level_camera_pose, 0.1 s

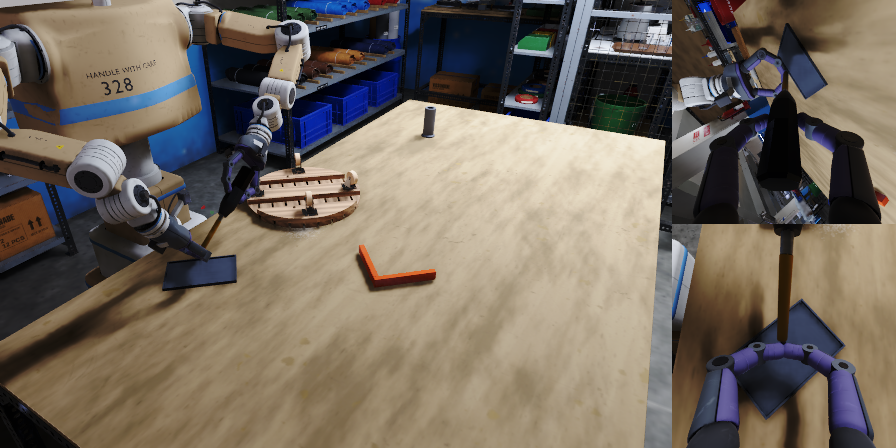R -288 568 820, 30 82 49, 85 0 -52, 0, tips 0 -6 130, 0 4 131. L -224 475 929, -24 48 -84, 44 83 35, 26, tips 0 20 145, 0 -22 146. Base. Camera 606, 0 51 86, 100 0 0
R428642455530582549585500448000t500500500i500500500 L444619482476548416544583535026t500500500i500500500 B500500500

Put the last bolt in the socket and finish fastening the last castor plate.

Rt500502500i500493495 L445617484477549416544583535011t500468482i500546472
